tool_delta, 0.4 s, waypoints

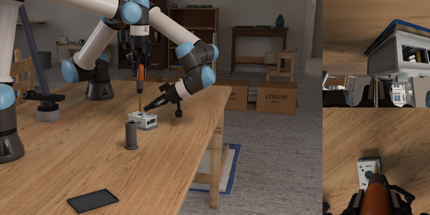R -88 306 1651, -1 100 0, 70 1 71, 34. L -49 448 1634, -82 51 26, -30 0 -95, 4. Camera 524, 0 27 96, 100 0 0

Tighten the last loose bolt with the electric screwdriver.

R500500507500500500466 L500500500500500500503
